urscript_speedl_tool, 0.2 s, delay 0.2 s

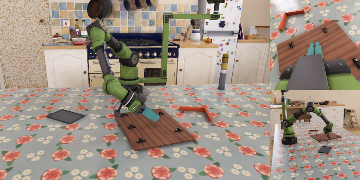R 85 385 829, 80 60 2, 3 0 -100, 6. Camera 433, 0 31 95, 100 -1 0

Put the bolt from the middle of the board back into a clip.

speedl(in_tool([0.028, -0.001, -0.037, -0.03, -0.24, -0.08]), a=5)
rq_move(255)
